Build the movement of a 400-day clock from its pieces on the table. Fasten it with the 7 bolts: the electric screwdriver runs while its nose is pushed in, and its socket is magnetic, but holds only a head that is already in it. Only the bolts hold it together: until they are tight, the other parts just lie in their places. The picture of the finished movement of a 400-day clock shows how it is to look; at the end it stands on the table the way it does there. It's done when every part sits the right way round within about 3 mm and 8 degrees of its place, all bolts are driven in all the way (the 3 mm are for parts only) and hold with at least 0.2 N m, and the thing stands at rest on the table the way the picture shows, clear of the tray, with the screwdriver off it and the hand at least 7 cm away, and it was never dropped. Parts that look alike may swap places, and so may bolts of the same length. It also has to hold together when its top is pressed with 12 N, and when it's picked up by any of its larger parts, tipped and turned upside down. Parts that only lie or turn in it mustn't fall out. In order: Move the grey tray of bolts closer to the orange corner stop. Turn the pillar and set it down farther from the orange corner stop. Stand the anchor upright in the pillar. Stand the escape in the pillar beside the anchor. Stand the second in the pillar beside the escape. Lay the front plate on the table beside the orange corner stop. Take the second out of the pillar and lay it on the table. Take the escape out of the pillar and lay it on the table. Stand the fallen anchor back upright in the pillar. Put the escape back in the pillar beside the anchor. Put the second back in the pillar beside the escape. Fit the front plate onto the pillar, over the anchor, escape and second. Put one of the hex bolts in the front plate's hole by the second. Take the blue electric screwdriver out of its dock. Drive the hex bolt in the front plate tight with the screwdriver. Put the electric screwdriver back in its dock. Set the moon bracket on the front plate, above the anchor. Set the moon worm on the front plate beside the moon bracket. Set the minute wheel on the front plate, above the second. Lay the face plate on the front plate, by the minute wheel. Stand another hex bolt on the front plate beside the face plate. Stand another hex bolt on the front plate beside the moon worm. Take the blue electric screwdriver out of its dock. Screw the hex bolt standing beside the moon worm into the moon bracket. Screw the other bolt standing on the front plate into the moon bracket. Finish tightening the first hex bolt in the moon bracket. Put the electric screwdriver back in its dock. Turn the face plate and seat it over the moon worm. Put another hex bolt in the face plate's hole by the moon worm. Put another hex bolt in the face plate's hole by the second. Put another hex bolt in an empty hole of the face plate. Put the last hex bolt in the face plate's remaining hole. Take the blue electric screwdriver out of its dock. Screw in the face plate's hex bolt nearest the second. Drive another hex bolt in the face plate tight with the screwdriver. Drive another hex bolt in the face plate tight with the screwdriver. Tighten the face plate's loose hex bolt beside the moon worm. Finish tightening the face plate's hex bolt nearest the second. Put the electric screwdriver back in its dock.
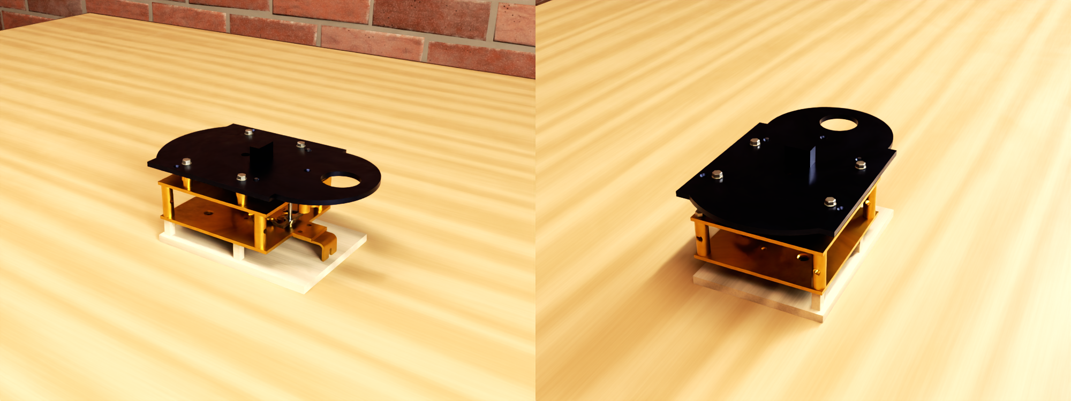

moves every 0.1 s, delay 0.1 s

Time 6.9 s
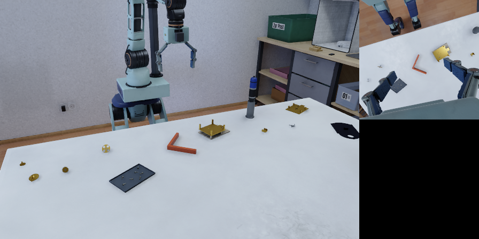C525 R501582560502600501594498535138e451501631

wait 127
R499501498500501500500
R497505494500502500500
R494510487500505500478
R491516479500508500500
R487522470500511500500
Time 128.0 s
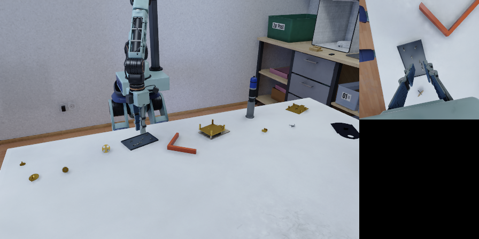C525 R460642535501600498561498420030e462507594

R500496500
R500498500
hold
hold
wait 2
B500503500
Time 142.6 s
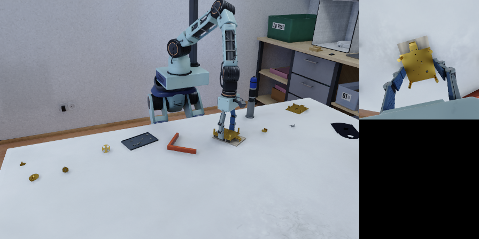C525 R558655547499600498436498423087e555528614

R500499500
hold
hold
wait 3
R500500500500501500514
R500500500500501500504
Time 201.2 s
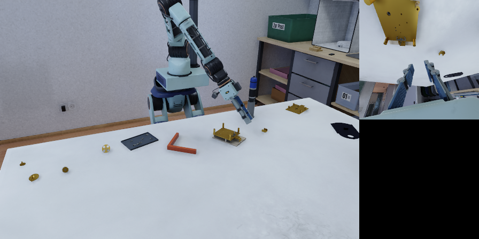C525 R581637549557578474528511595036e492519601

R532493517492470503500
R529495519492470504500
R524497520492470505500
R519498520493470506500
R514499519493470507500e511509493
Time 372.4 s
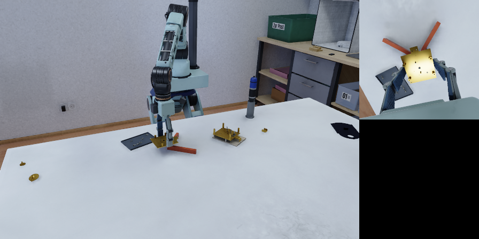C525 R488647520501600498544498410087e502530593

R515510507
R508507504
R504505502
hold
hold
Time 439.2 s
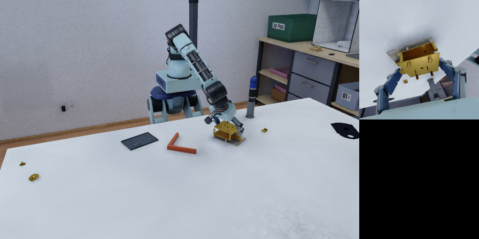C525 R559650547529582550423489563112e501553581

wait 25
R500500500499501500500
hold
hold
hold
hold
hold
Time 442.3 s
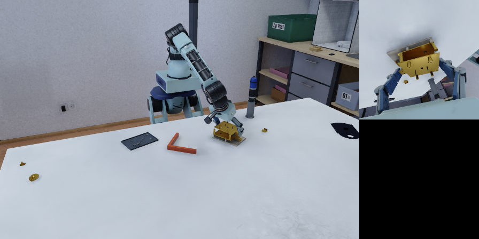C525 R559650547529582549423490563112e501552582

hold
hold
hold
hold
hold
hold
hold
hold
hold
hold
hold
hold
hold
hold
hold
hold
hold
hold
hold
hold
hold
hold
hold
hold
hold
hold
hold
R500500500
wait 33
R500500500499500500500
R500501500498500498500
R500501500498500498500
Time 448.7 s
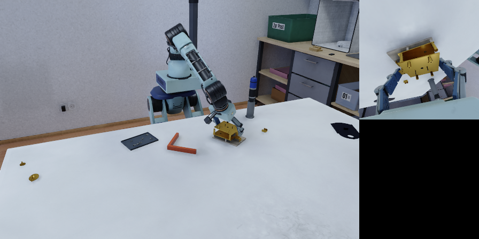C525 R559650547530582548423490563112e500552582

hold
hold
hold
hold
hold
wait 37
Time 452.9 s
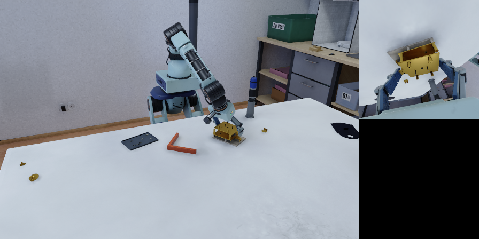C525 R559651547531582547423493564112e499551582

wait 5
R499499499
hold
R498499500
hold
R499499500500500499500
R499499499
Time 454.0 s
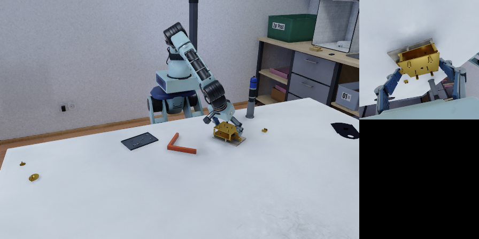C525 R558651547531583547423493564112e499551582

hold
R498499499
hold
R498499500
hold
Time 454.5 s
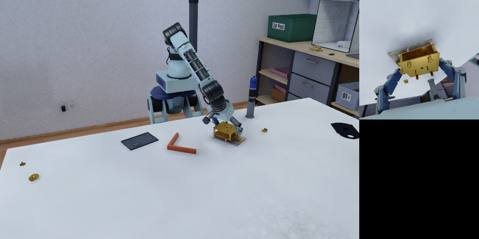C525 R557650546532582547423494564112e498551582

R499500500
R499499499
hold
R500499500
hold
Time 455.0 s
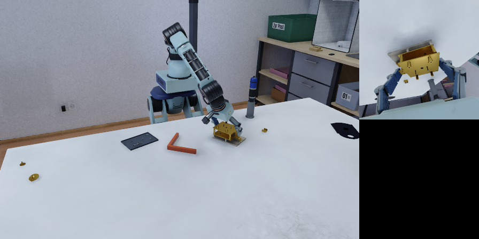C525 R557650546532582547423494564112e498551582

hold
hold
Re497503501
hold
hold
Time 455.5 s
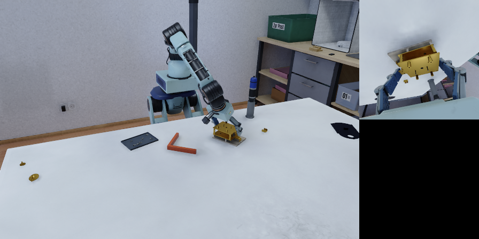C525 R557650546532582547423494564112e498551582

hold
hold
hold
hold
hold
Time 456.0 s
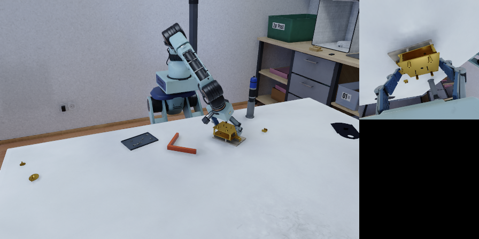C525 R557650546532582547423494564112e497552582

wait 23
R500500500500500501500
R500499500
hold
hold
hold
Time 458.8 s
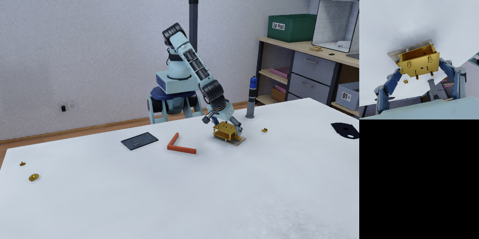C525 R557650546531583547423493564112e498551582

hold
hold
hold
hold
hold
hold
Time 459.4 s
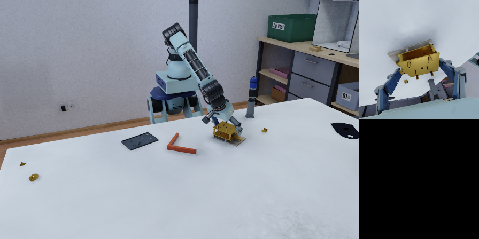C525 R557650546531583547423493564112e498551582

hold
hold
hold
hold
hold
hold
hold
hold
hold
hold
hold
hold
hold
hold
hold
hold
hold
hold
hold
hold
hold
hold
hold
hold
R499500500500499500500
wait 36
R501500500500500501500
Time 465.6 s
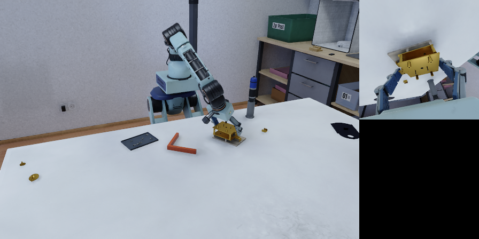C525 R557650546531583547423493563112e498552582

hold
hold
hold
hold
hold
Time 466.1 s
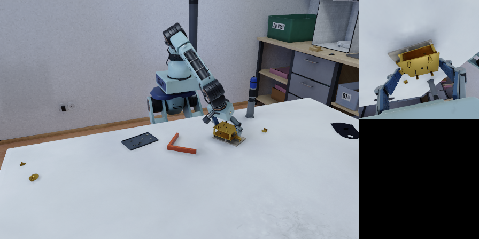C525 R557650546530583547423493563112e498551582

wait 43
R500499500
hold
R500497499
R499497499
R498498498
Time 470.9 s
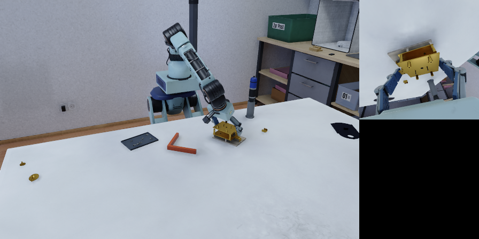C525 R557650546530583547423493563112e498551582

R498499498
hold
R501498501
R502497502
R502493502
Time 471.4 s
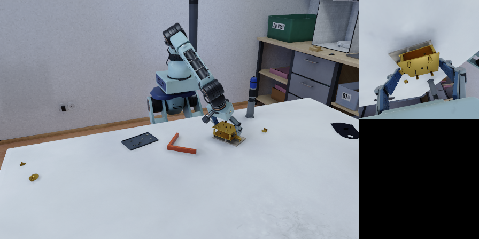C525 R557649546530583547423493563112e498551582

R501488501
R500486500
R499487500
R499492500
R500496500
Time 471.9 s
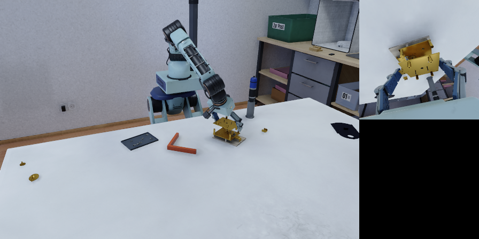C525 R557644546530583547423493563112e498548584

hold
hold
hold
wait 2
R502497502
R506493504501500499500
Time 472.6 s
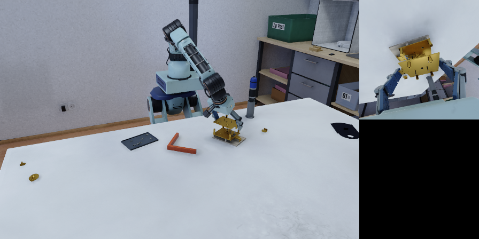C525 R557643546530583547423493563112e498548584

R513489509502500497500
R520486513503500495500
R527485518505500494500
R533486523506500493500
R534494524506500493500
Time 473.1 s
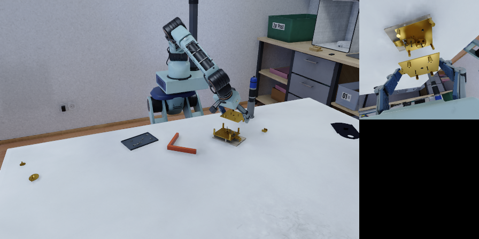C525 R567637553536578552422495563112e499546585

R531502521505500493500
R523512516504500494500
R516519511503501496500
R509521506
R503520502500500499500
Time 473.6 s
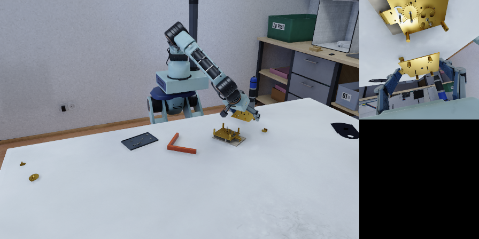C525 R580641562543570557422498562112e501551583

R500514500
R499510499
hold
R500501500
hold
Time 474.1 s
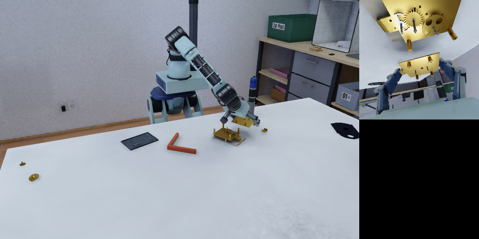C525 R581648563544569557422498562112e501555581

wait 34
R499499500
R497497498
R493494496
R489491492
R485490489500500501500
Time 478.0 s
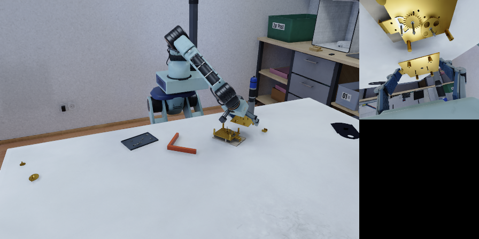C525 R579647561544569557422498562112e500554581

R480491486499500503500
R477493484498500505500
R475496483497499506500
R475500483497499507500
R477502484497500508500
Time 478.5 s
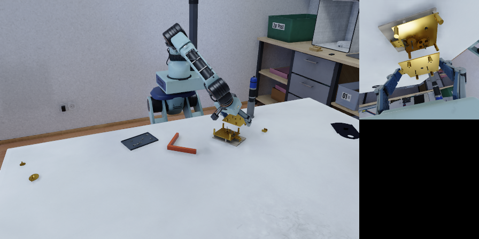C525 R567643553538575554422495562112e498552582

R478504484496500508500
R484506488497499506500
R488508492498499505500
R493508495
R497507498499500501500
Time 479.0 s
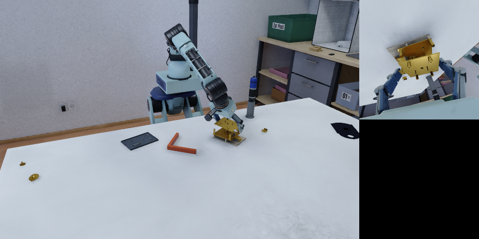C525 R558646547529581551422489562112e500552582

R499505499
R500502500
hold
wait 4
R500500500
R500501500
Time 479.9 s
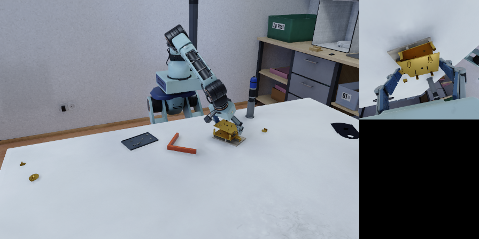C525 R558648546529581550422489562112e500553581

R500502500
R500502500
hold
hold
hold
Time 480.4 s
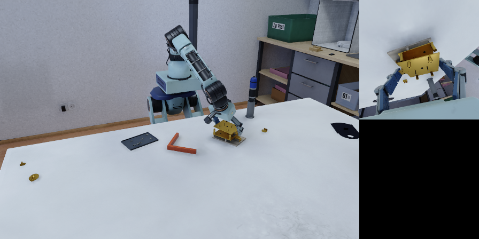C525 R558649546529581550422489562112e500554581

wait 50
R500500500
R500501500
R500503500
hold
hold
hold
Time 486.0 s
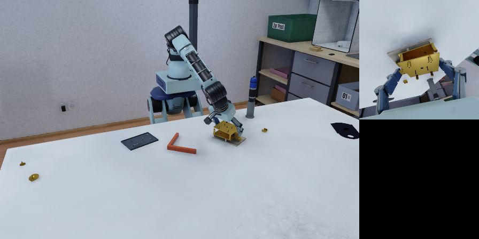C525 R558650546529581550422489562112e500554581

hold
hold
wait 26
R500499500
R500498500
hold
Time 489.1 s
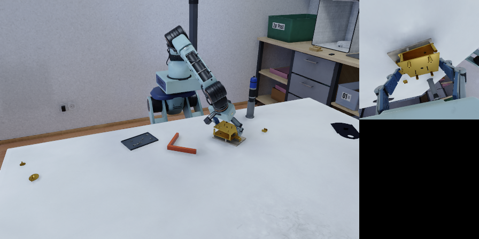C525 R558650546529581550422489562112e500554581

hold
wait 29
R499499500
R499499500499501499500
hold
hold
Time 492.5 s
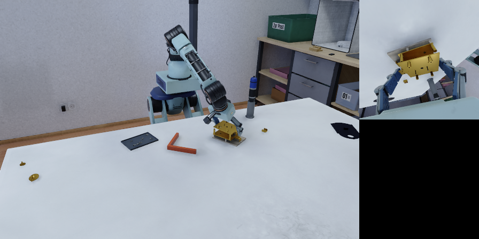C525 R558650546530582549423490563112e500554581

hold
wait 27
R500500500501500501500
R501500500501500502500
hold
hold
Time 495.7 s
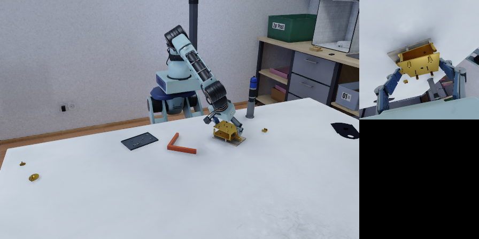C525 R558650546528582550423488563112e500554581

hold
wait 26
R500500500
R500501500
hold
hold
